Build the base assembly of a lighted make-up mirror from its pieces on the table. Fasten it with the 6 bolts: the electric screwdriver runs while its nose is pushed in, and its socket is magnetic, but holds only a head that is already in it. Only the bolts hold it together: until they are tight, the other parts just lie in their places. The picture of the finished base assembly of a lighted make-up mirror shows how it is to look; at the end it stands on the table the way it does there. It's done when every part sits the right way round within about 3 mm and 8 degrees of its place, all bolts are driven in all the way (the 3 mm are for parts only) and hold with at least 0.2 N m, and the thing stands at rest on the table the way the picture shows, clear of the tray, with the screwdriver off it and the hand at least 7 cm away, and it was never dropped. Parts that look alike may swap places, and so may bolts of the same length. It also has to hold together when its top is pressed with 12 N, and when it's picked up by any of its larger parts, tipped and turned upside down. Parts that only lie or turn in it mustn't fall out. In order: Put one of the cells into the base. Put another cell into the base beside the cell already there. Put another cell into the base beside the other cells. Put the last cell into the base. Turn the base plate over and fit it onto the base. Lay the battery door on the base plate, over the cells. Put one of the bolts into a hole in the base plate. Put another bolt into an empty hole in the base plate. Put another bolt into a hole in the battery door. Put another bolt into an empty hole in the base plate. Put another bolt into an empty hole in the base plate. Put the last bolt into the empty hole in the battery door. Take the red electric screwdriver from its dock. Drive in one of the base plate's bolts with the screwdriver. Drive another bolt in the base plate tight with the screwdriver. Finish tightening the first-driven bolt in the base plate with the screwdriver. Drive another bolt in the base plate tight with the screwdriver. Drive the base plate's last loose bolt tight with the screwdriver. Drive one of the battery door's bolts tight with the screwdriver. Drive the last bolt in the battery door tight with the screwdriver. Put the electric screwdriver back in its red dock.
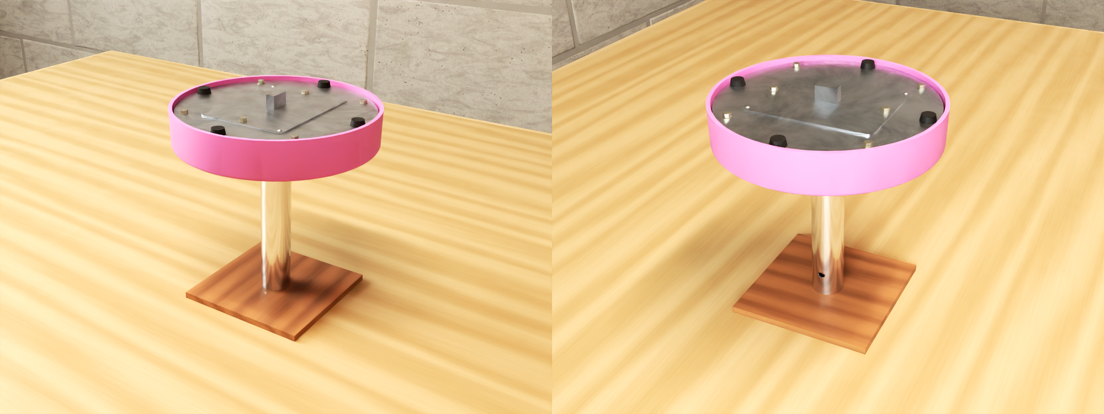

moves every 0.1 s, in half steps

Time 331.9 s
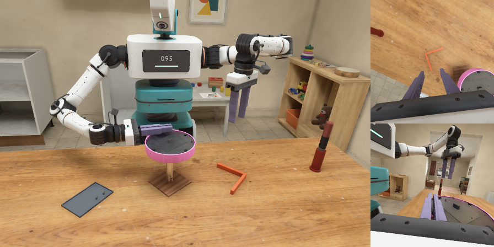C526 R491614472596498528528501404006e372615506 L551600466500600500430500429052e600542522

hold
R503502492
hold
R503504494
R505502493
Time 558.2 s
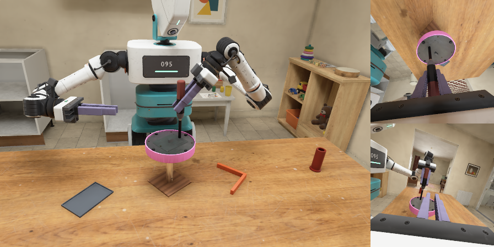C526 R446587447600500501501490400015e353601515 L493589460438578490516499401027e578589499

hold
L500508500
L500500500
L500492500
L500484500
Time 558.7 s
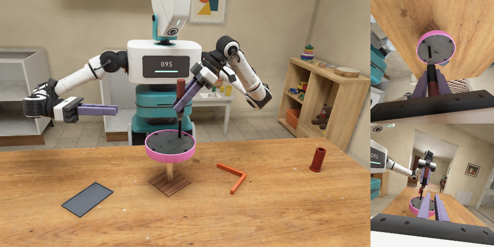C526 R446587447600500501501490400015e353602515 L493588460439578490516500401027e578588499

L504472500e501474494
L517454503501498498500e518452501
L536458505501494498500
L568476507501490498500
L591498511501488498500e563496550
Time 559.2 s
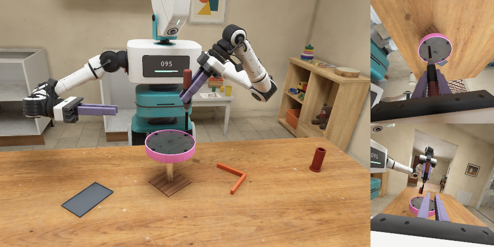C526 R446587447600500501501490400015e353601515 L502579461440579488520500402027e584580501

L601508512501486498500e577490567
L600512514502486497500
L599512513502486497500
L600510511502484497500
L601512512501484498500
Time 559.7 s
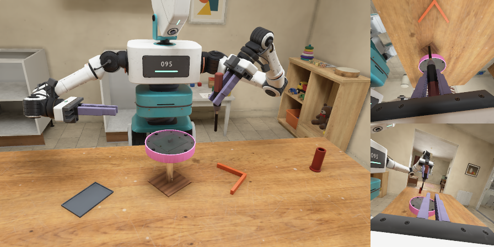C526 R446587447600500501501490400015e353601515 L529582464444581480534500406027e601580519

L600512514501486498500
L601512512499486497500
L601510512499484497500e533490574
L601510512501484498500
L601510512501486498500
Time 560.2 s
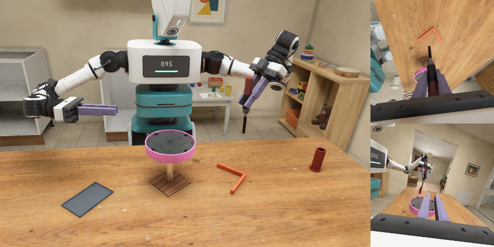C526 R446587447600500501501490400015e353601515 L557586467448581472547500412027e611580540

L601512512501486498500
L601512512501484498500
L600510514499484497500
L600512514498484499500
L600512514500484500500
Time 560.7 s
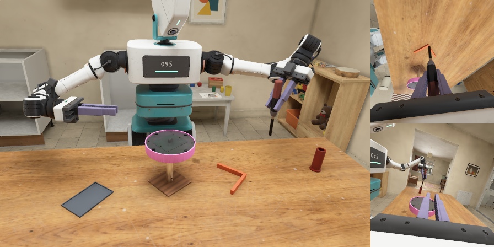C526 R446587447600500501501490400015e353601515 L585589470453581465559500419027e614576556

L600512514500484500500
L601510512498484499500
L600510511498486499500
L599512513500486500500
L600512514500484500500
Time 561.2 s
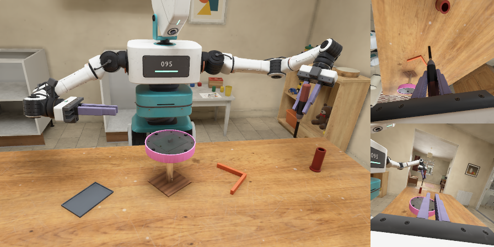C526 R446587447600500501501490400015e353601515 L613593474457580458570500428027e615573563

L600510514497484501500
L600508514497484501500
L599510513499484502500
L586516510500486500500
L565526507500490500500
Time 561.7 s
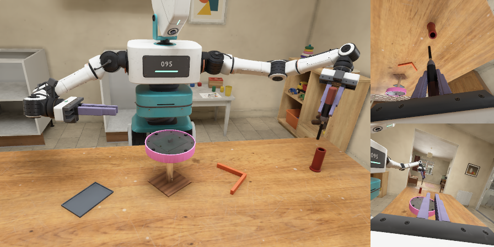C526 R447587447600500501501490400015e353601515 L640596478462579451579500439027e614574556

L544534504500494500500
L521536500
L505530499501498498500
L500514500
L500500500
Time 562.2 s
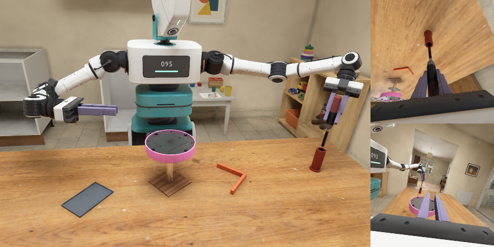C526 R447587447600500501501490400015e353601515 L646604478464579450581500442027e614576555

hold
hold
hold
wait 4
L500502500
L501514503497500501500e502498517
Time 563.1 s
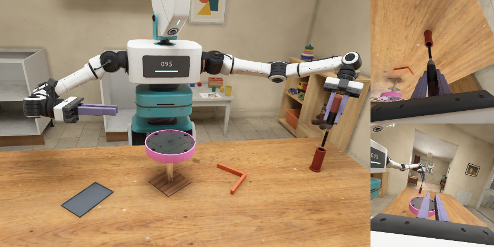C526 R446587447600500501501490400015e353601515 L646604478464579450581500442027e614576555

L501528505
L503540506
L502548501
L500552500
L499552502
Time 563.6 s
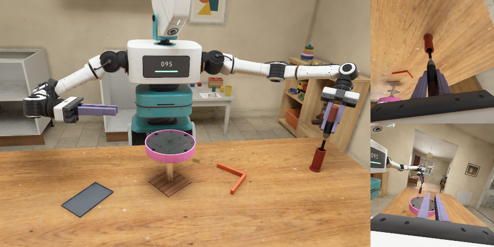C526 R447587447600500501501490400015e353601515 L646616478464578449581500442027e614577560

L499552502
L500550500
L500540500
L499528502
L499514502
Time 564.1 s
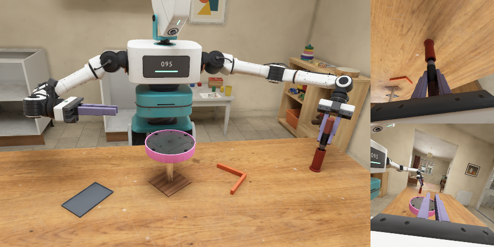C526 R447587447600500501501490400015e353601515 L646628479464578449581500442027e614580562

hold
hold
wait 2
L500502500
L500506500
L500508500
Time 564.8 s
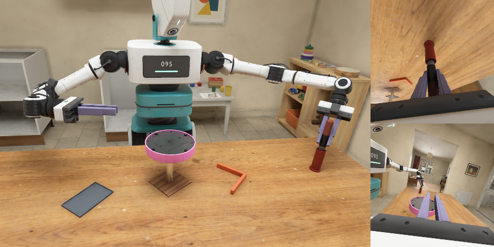C526 R447587447600500501501490400015e353601515 L646630479464578449581500442027e614580562

L500508500
L500508500
L502508501
L502506501
hold
L500504500500500500500
